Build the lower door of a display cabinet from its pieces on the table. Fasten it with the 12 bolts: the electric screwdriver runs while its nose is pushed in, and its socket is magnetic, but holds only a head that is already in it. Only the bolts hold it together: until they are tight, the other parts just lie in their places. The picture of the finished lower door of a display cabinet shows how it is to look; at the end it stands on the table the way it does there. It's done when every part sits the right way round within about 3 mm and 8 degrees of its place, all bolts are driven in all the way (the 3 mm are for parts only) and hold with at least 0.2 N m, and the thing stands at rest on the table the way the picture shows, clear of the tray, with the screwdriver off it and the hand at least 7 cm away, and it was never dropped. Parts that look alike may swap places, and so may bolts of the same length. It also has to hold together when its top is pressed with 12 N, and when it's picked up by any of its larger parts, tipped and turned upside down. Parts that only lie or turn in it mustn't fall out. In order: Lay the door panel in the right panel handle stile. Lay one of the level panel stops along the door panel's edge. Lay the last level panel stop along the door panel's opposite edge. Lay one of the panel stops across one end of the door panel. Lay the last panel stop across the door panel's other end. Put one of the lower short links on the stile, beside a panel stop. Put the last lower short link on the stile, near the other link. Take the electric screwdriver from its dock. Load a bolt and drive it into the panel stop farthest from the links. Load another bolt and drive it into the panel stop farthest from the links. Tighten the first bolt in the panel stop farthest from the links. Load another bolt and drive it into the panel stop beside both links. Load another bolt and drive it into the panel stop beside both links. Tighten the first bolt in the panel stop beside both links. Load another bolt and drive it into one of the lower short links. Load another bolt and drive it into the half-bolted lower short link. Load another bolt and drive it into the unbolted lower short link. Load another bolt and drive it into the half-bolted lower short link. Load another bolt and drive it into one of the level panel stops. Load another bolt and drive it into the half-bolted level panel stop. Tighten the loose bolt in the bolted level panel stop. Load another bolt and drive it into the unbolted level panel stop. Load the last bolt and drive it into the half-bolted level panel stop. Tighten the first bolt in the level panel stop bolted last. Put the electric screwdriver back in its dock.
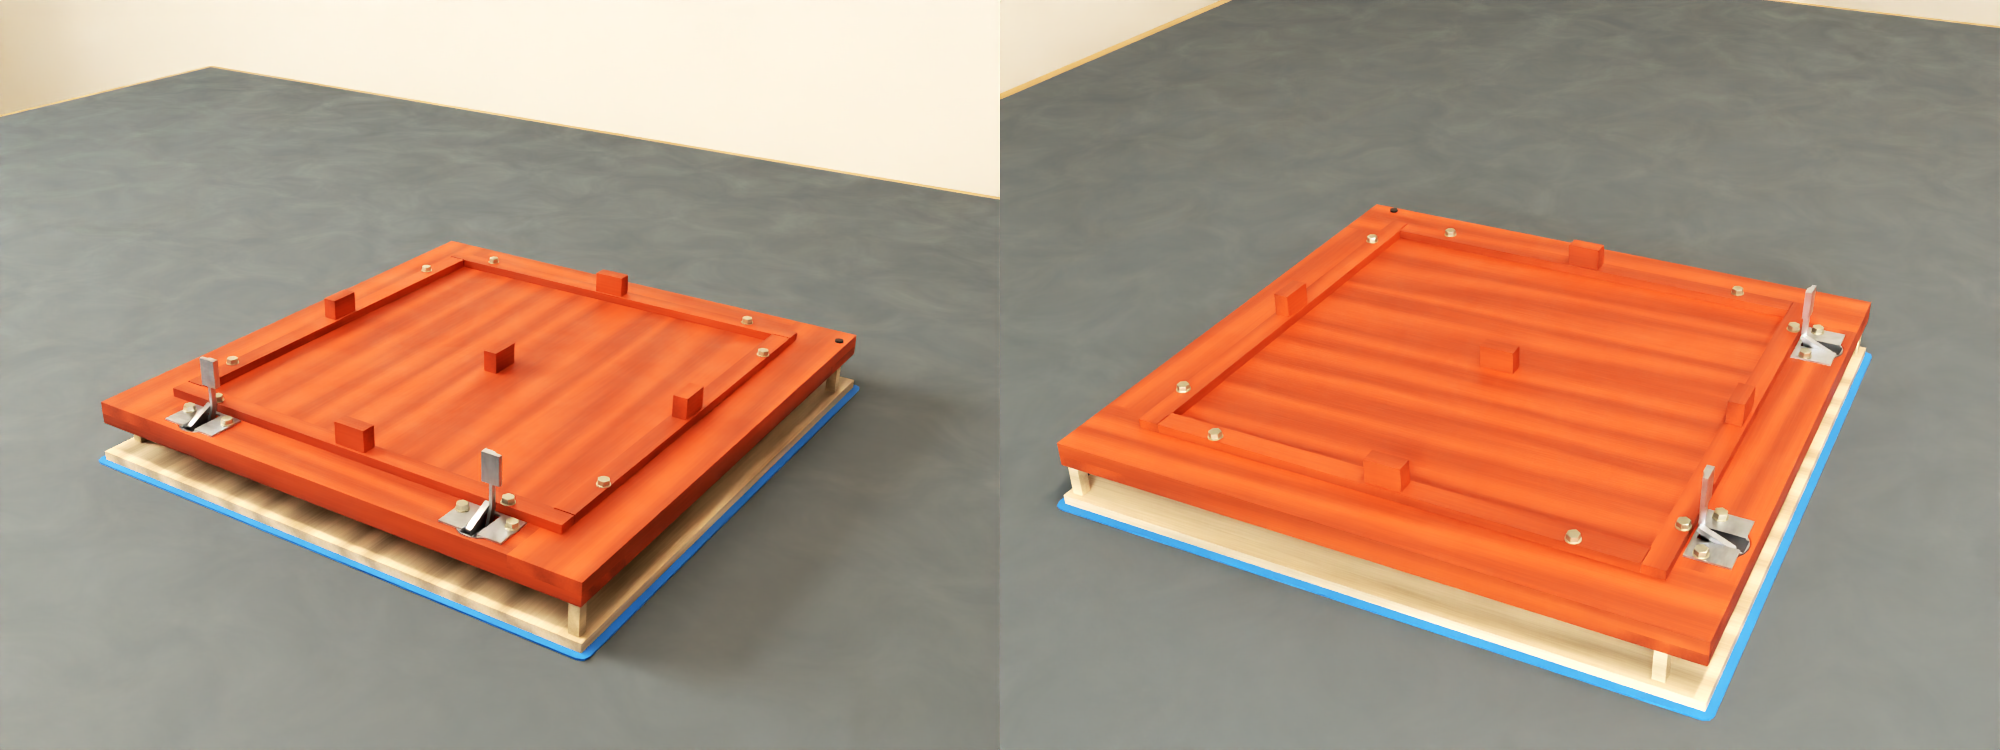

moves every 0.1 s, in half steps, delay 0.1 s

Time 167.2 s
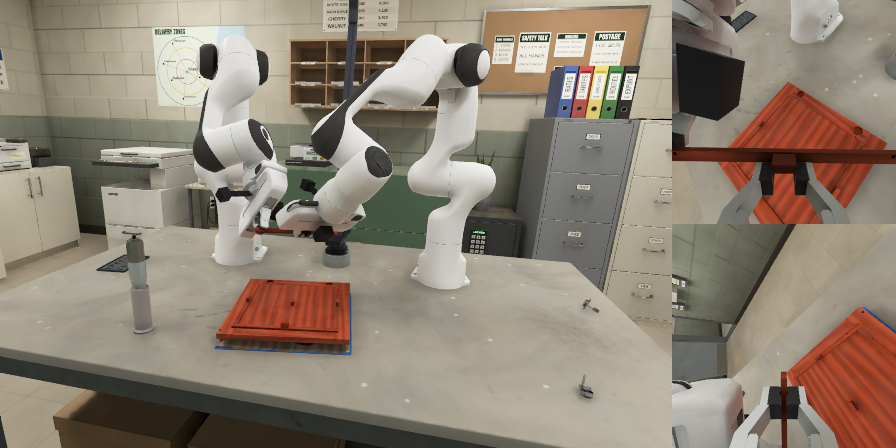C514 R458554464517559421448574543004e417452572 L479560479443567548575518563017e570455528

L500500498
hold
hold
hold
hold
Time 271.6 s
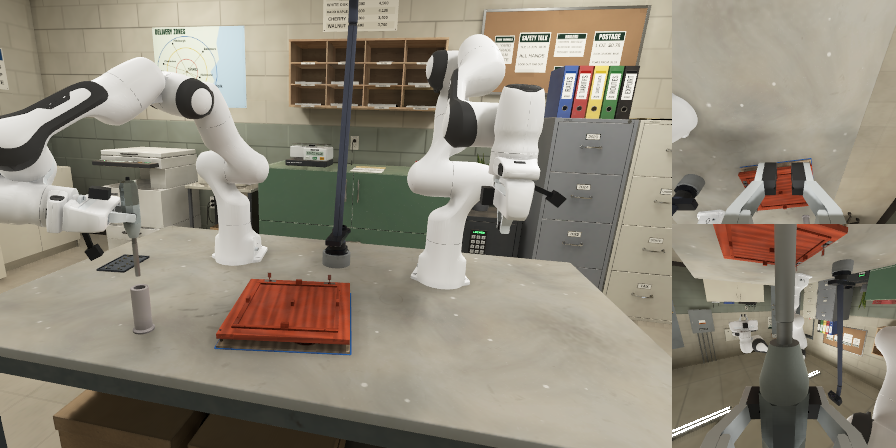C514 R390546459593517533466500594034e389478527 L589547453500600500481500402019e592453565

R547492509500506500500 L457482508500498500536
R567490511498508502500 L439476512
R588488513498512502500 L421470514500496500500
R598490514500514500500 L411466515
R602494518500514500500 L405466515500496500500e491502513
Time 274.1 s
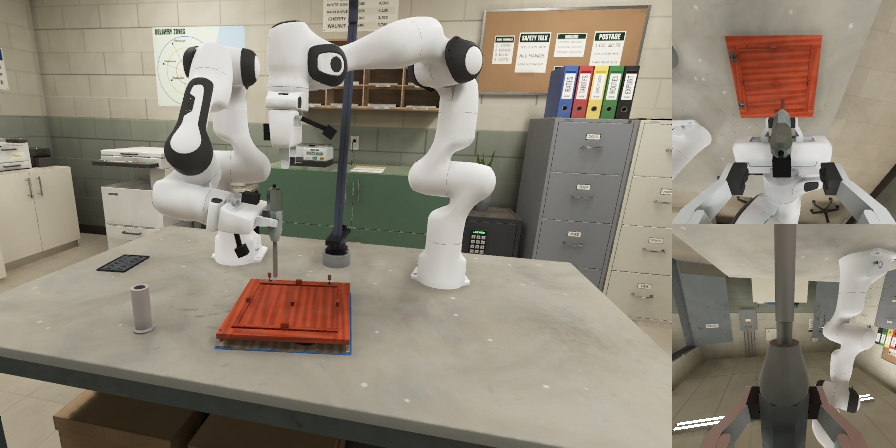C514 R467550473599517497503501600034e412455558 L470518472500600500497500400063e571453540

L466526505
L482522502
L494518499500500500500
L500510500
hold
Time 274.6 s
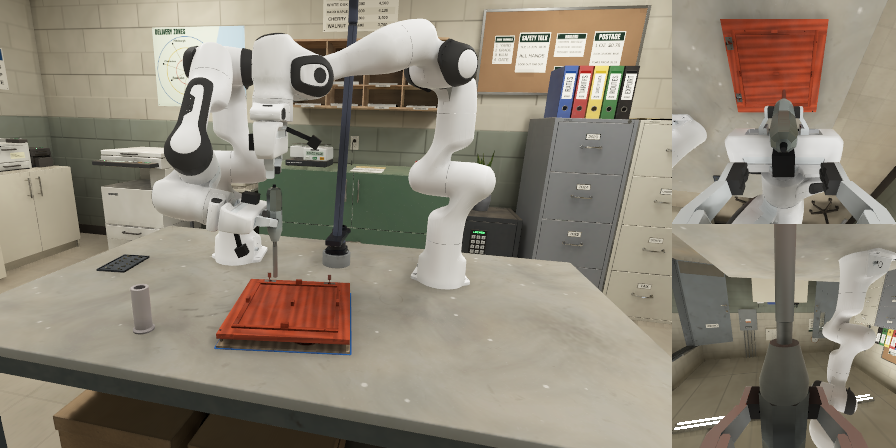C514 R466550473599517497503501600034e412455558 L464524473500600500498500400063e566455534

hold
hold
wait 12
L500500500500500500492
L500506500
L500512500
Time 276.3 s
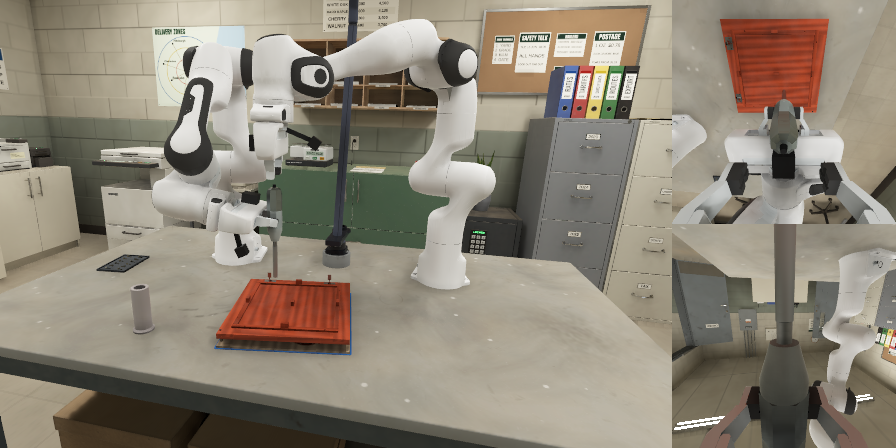C514 R466550473599517497503501600034e412455558 L464524473500600500498500400059e566455534

L500524502500502500500
L500534502
L500540500
L500538500
L500534500
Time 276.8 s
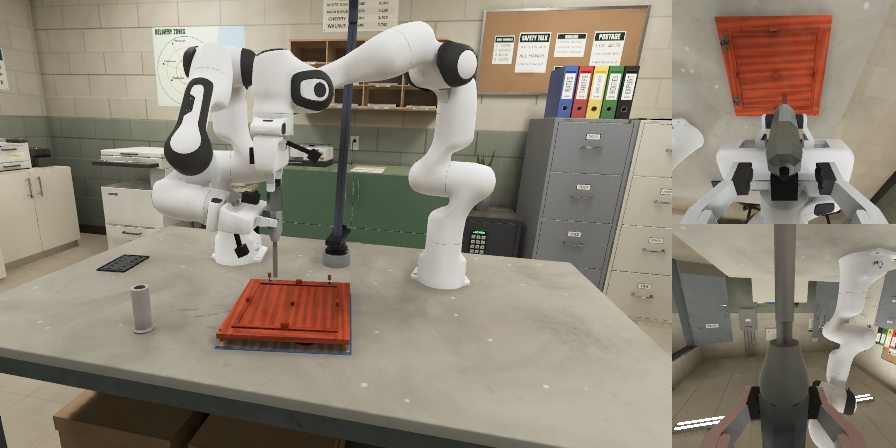C514 R466550473599517497503501600034e412455558 L464532473500600500497500400055e565455532

L500530500
L500526500
L500518500
L500512500
L500506500
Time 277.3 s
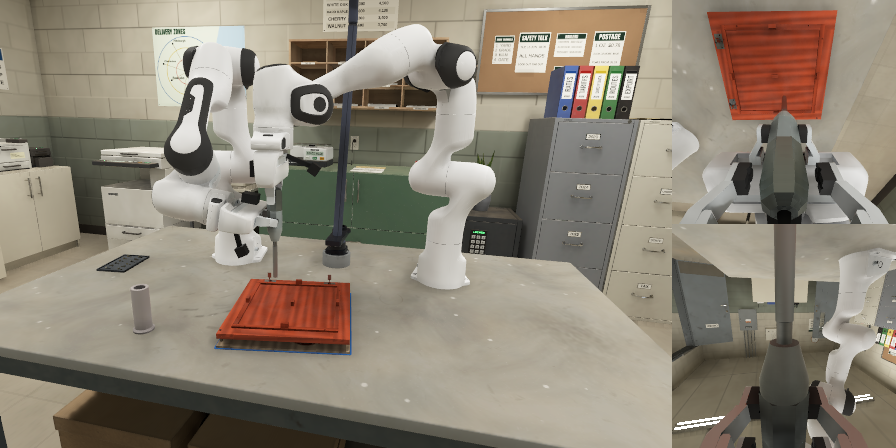C514 R466550473599517497503501600034e412455558 L464539473500600500497500400055e564456531

hold
L500500500
L500500500500502500460
L500500500500502500460
L500500500500500500460
L500500500500500500462
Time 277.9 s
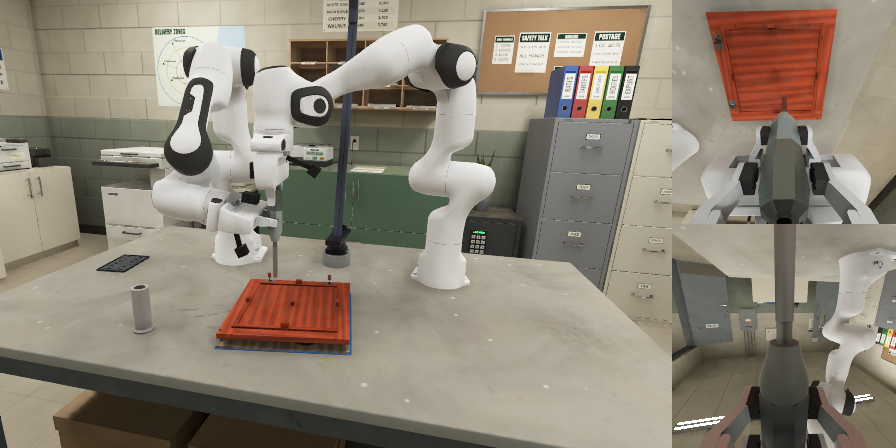C514 R466550473599517497503501600034e412455558 L464539473500600500496500400038e564456530

R500500500
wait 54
R500500500500500500522
hold
hold
hold
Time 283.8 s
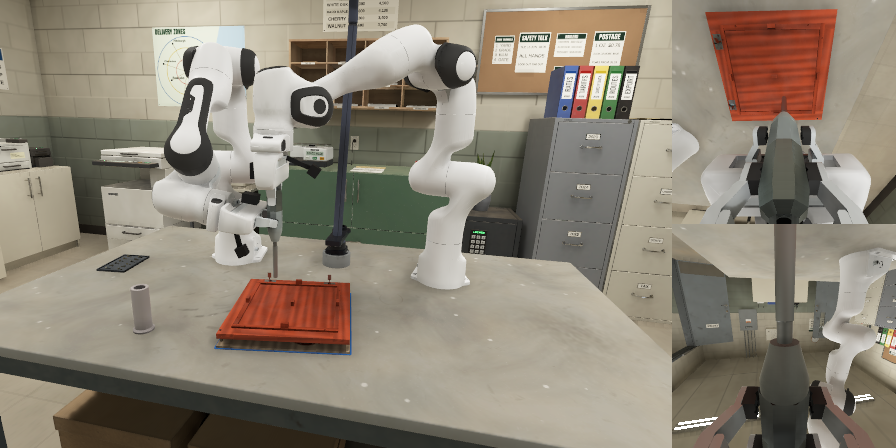C514 R467550473599517497503500600048e412455558 L464540473500600500496500400034e564456530

hold
R494498501
R484496500
R470494499
R458494502
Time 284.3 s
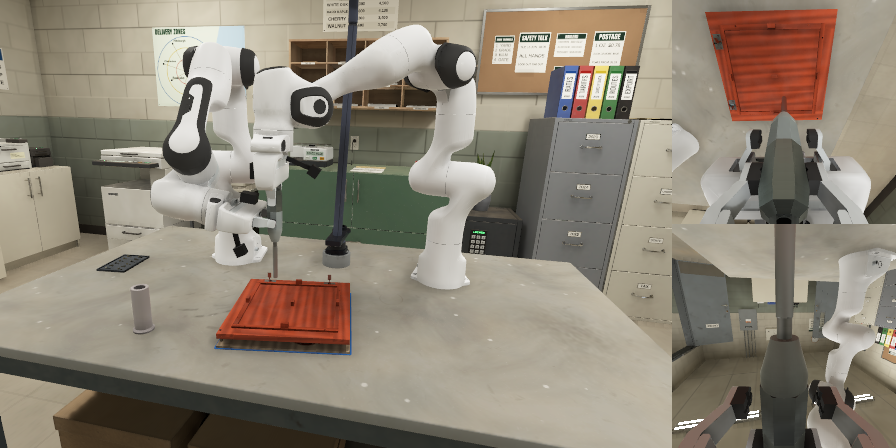C514 R465550473599517497503500600056e411455558 L464540473500600500496500400034e564456530

R442494508500500502500
R429496511501500506460
R420504522501500512460 L496490500
R415514533502500516460 L490478501
R412522543502498522462 L478460504
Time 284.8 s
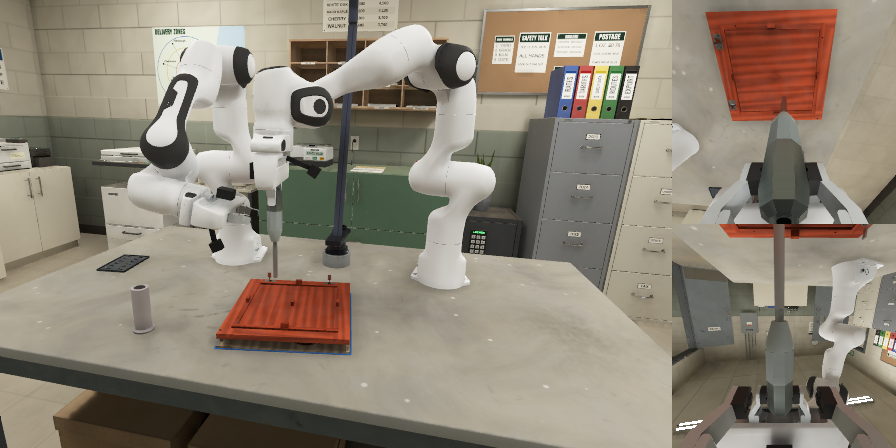C514 R449549476598521497503500600049e407454562 L463539473500600500496500400034e564456530

R410528549503498526500 L467442507
R409530555501500528500 L457426510
R409534557503500528500 L451420509
R411534559503500528500 L445420510
R411536559503500528500 L443424512
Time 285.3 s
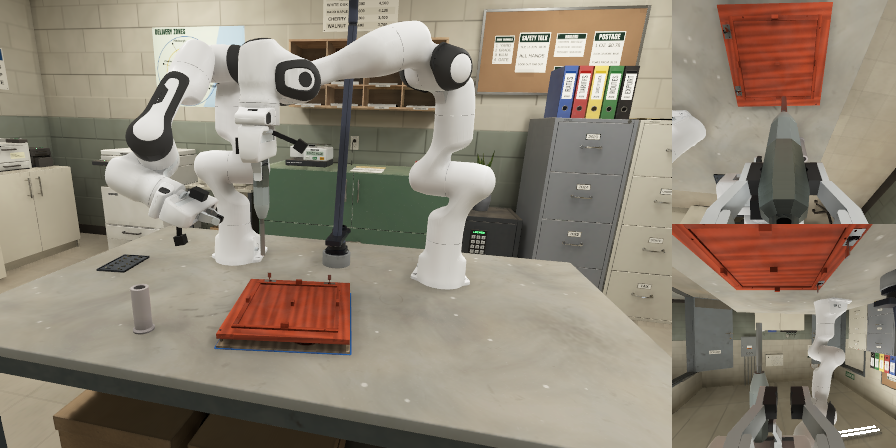C514 R425556489591542497504500600011e404452574 L454524475500600500496500400034e561457528

R412536561503500528500e490498545 L443434512
R414536561503498530500 L449448509
R416536561503498530500 L461466508
R414538563503500530500 L472478505
R414538563503500530500 L486490503
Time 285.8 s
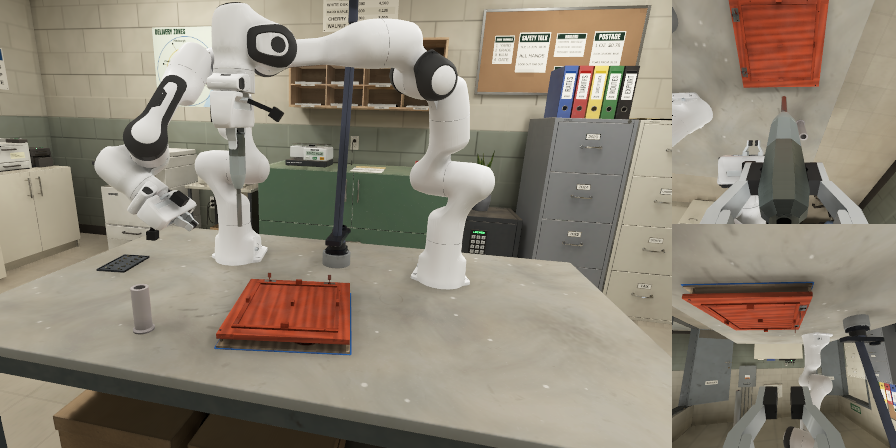C514 R402565505578563498504499600011e402451585 L441508477500600500496500400034e552463522

R414538563503500530500
R414538563503500528500
R414538563503500528500 L500496500
R416538563503500530500
R416540563503500530500
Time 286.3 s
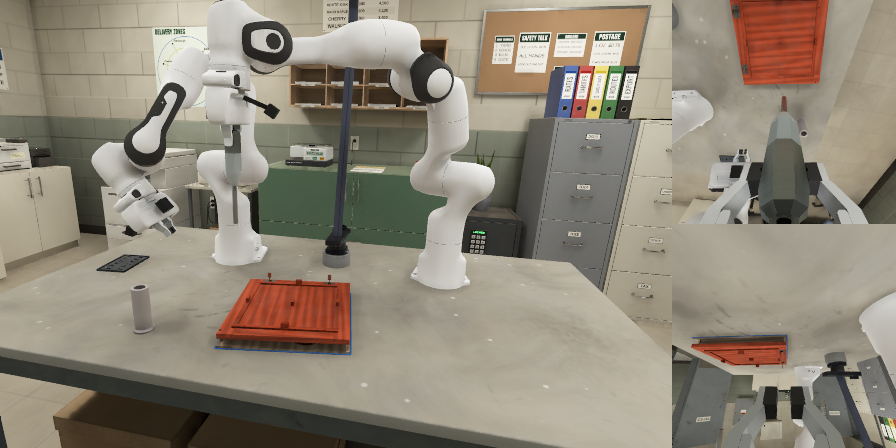C514 R379575521560580498506498600011e402452590 L439507478500600500496500400034e551464521

R416540563503500530500
R416540563503502530500
R416542563501502530500
R416542563503502530500
R414542563503500530500
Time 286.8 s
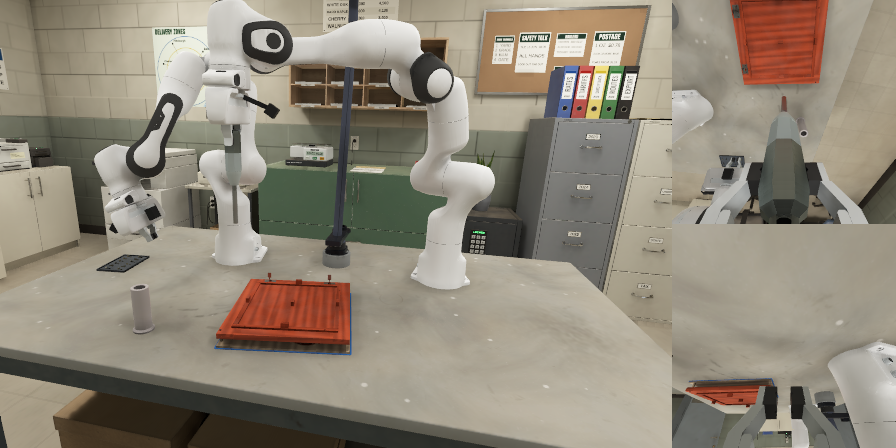C514 R357586538538592498507499600011e401452589 L439507478500600500496500400034e551464521

R414544561503500530500
R416546561501502530500
R417546558501502530500
R425542556503502528500
R435538549503502526500
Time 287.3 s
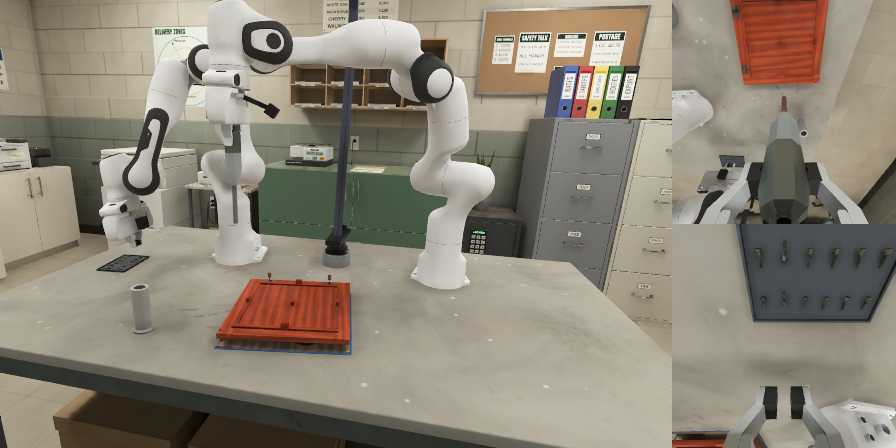C514 R335597554514599498508500600011e391453577 L439507478500600500496500400034e551464521

R451528535502502520500
R468520523503500512500
R483510512503500508500
hold
hold
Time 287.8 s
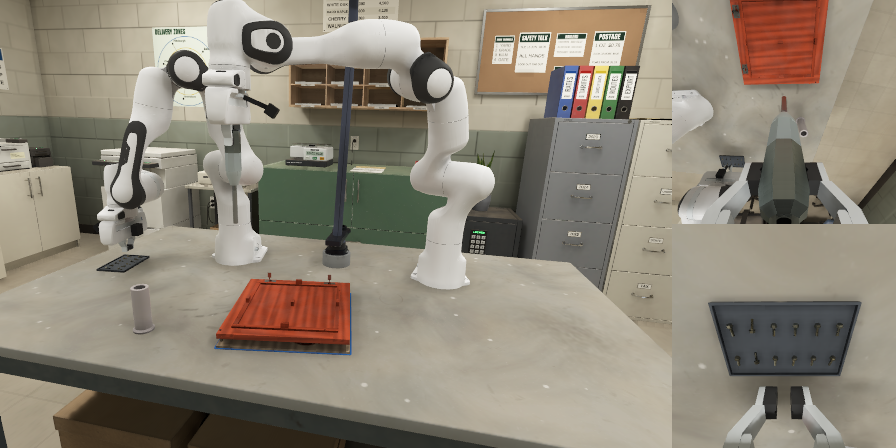C514 R323604562501600500509500600011e382458566 L439507478500600500496500400034e551464521

hold
hold
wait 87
R502506498
R504512496500502500500
R507524491
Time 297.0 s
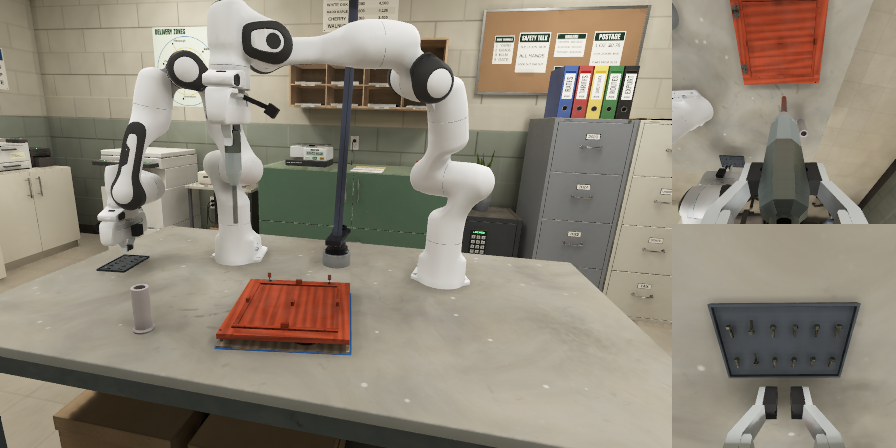C514 R323604562500600500509500600011e381458566 L439507478500600500496500400034e551464521

R511532487500504500500
R513536489
R509534491500502500500
R505528493500502500500
R504522496
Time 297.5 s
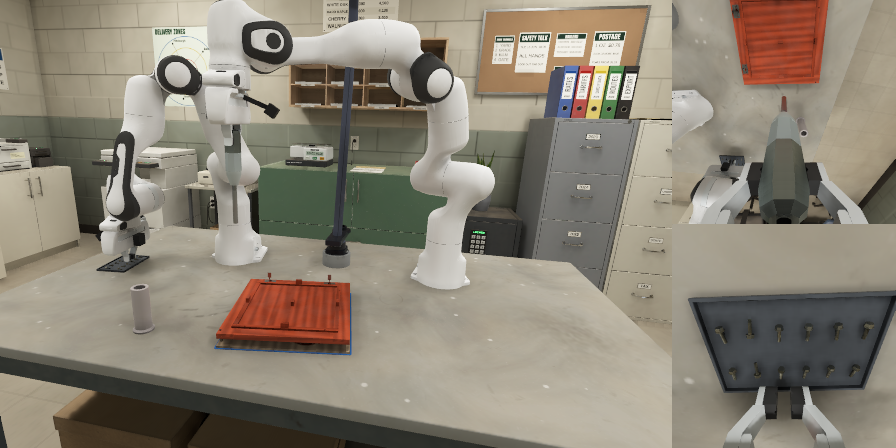C514 R326612560500600500512500599011e374463560 L439507478500600500496500400034e551464521

R500512498
R500508500
hold
hold
hold
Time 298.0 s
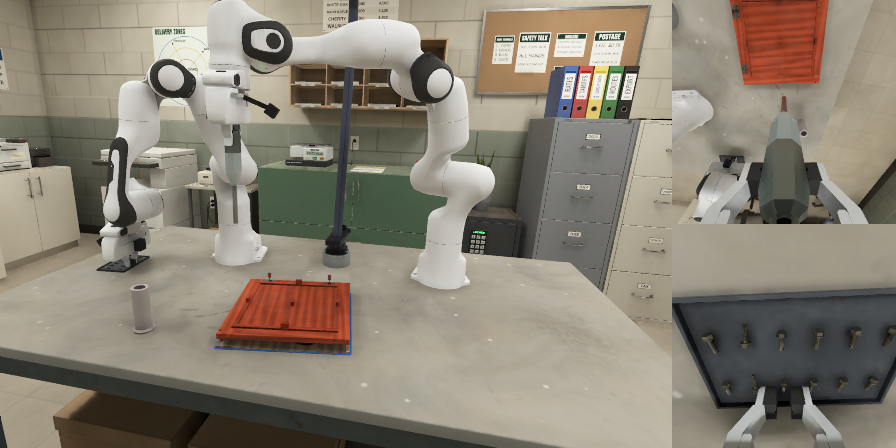C514 R326615559500600500513500599011e370465559 L439507478500600500496500400034e551464521

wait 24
R500500500500500500489
hold
hold
hold
L498496502
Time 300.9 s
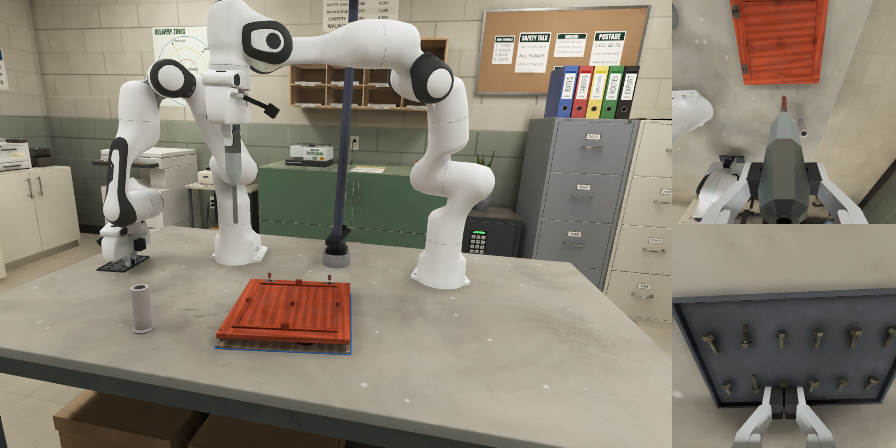C514 R326615559500600500513500599002e370465559 L439507478500600500496500400034e551464521

R500496500
R500490500
R502480496500504498500
R505472489499510494500
R511464473499520490500
